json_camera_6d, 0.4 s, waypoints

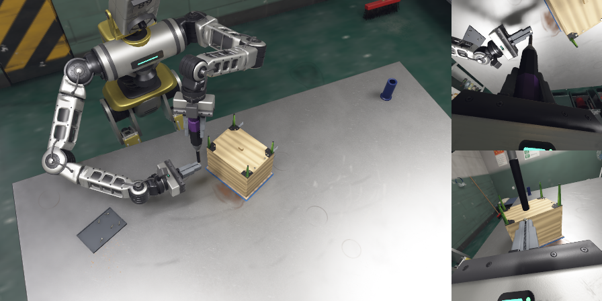R -97 53 1440, 85 -38 36, 52 70 -49, 2. L -91 -54 1271, -3 79 61, 99 9 -8, 34. Base. Camera 2148, -1 -57 -82
{"right": {"position": [-0.097, 0.053, 1.440], "rotation": [0.067, -0.606, -0.793, 0.523, 0.698, -0.489], "gripper": 0.002}, "left": {"position": [-0.091, -0.054, 1.271], "rotation": [0.122, -0.600, 0.790, 0.992, 0.094, -0.082], "gripper": 0.034}, "base": [0.000, 0.000, 0.000]}

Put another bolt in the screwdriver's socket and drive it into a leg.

{"right": {"position": [-0.096, 0.051, 1.429], "rotation": [0.067, -0.606, -0.793, 0.523, 0.698, -0.489], "gripper": 0.005}, "left": {"position": [-0.091, -0.055, 1.270], "rotation": [0.122, -0.601, 0.790, 0.992, 0.094, -0.082], "gripper": 0.024}, "base": [0.000, 0.000, 0.000]}
